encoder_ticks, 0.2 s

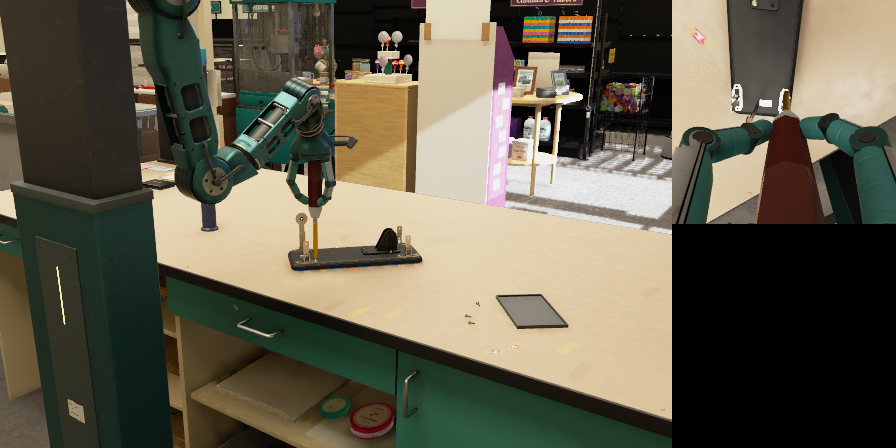R joints 15 3 125 23 -93 152, 420 -45 169, 2 0 -100, -93 -37 -2, 24, tips 0 -19 151, 21 12 151, -15 9 151. Torso joints 728. Base. Camera -717 -969 543, 76 58 -28, 60 -80 -1
2216,2084,3472,2306,989,3777,24,0,-19,151,21,12,151,-15,9,151,728,0,0,2048

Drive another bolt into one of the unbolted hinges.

2216,2084,3468,2305,990,3776,8,2,-5,144,-18,2,128,13,3,135,728,0,0,2048
